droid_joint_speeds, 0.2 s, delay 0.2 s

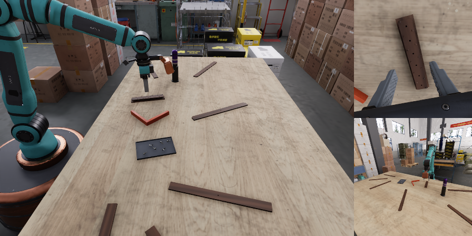R joints 0 6 106 0 68 -3, 699 -4 79, 0 0 -100, -4 100 0, 56. Base. Camera 732 -994 572, 10 81 -58, 99 -13 -1

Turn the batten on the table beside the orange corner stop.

[0.00, 0.01, 0.03, 0.00, -0.04, 0.00, 0.49, 0.000, 0.000, 0.00]
